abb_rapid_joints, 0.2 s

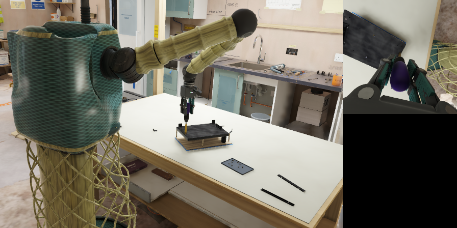R joints 142 58 16 137 90 53 -1, 488 -325 231, 0 2 -100, -88 47 1, 32. Torso joints 752. Base. Camera -1014 -1028 800, 83 44 -34, 48 -87 4
MoveAbsJ [142.0,57.8,16.0,136.5,90.4,53.3,-0.6], vmax, fine, tool0;
g_MoveTo 32.4;
Set_torso [752.5];
Set_base [0.0,0.0,0.0];

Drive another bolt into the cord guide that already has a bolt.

MoveAbsJ [142.1,57.9,16.0,136.6,90.4,53.3,-0.6], vmax, fine, tool0;
g_MoveTo 0.4;
